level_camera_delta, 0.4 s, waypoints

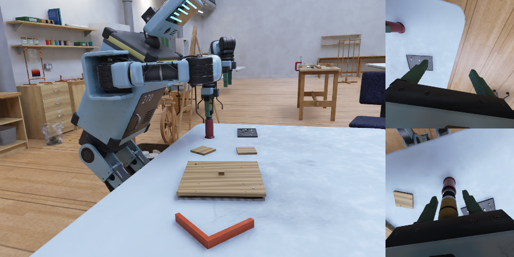R 68 263 1349, -1 100 0, 32 1 95, 60. L 183 152 1576, 0 100 0, 31 0 95, 100. Base. Camera 385, -1 24 97, 100 4 0

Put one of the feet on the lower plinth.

R500387492500501500500 L500500500 B500500500
